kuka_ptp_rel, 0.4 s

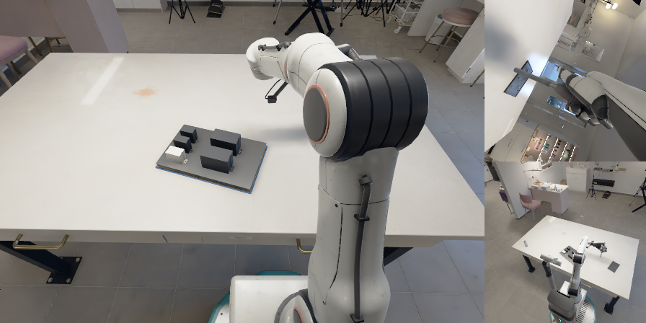R joints -10 22 92 -114 116 -3, 567 -176 209, -60 -76 -26, 78 -62 1, 0, tips 93 135 113, 30 47 100, 8 46 82, -16 48 81, -41 58 65. Torso joints 290. Base. Head 0 50. Camera 19 157 592, 64 0 -77, 0 -100 0

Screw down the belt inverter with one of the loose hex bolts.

PTP_REL {A1 9.87, A2 4.94, A3 -5.74, A4 0.34, A5 -3.09, A6 0.45}
